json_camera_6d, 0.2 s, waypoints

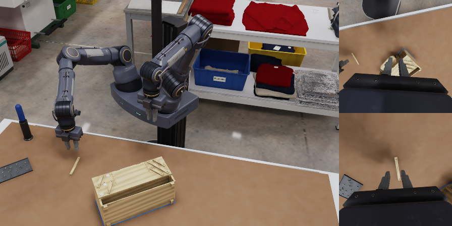R -454 162 1542, -2 79 62, 98 14 -16, 30. L -74 19 1394, -2 78 62, 89 30 -35, 17. Base. Camera 1186, 2 -79 -62
{"right": {"position": [-0.454, 0.162, 1.542], "rotation": [0.213, -0.600, 0.772, 0.977, 0.144, -0.157], "gripper": 0.030}, "left": {"position": [-0.074, 0.019, 1.394], "rotation": [0.458, -0.544, 0.703, 0.888, 0.299, -0.348], "gripper": 0.017}, "base": [0.000, 0.000, 0.000]}

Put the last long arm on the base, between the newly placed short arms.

{"right": {"position": [-0.450, 0.200, 1.553], "rotation": [0.161, -0.608, 0.778, 0.987, 0.112, -0.117], "gripper": 0.030}, "left": {"position": [-0.074, 0.019, 1.394], "rotation": [0.458, -0.545, 0.703, 0.889, 0.299, -0.348], "gripper": 0.017}, "base": [0.000, 0.000, -0.001]}
